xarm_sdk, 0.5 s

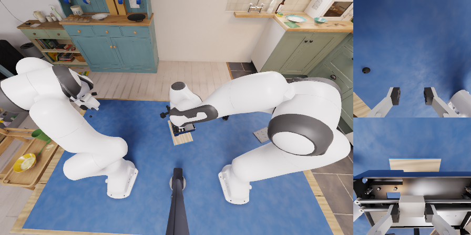R 361 13 215, 1 0 -100, 96 29 1, 38. L 479 664 132, -3 -29 -96, -22 -93 29, 38. Camera -89 3 901, 55 2 -83, 4 -100 0
right.set_servo_cartesian([361.2, 13.4, 215.3, 179.4, 0.0, 106.8])
right.set_gripper_position(403)
left.set_servo_cartesian([479.0, 664.3, 132.4, 163.1, -2.0, -12.4])
left.set_gripper_position(408)

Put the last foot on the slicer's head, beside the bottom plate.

right.set_servo_cartesian([361.1, 13.5, 216.1, 179.5, 0.0, 106.8])
right.set_gripper_position(345)
left.set_servo_cartesian([487.1, 762.0, 63.2, 177.7, -0.2, -14.6])
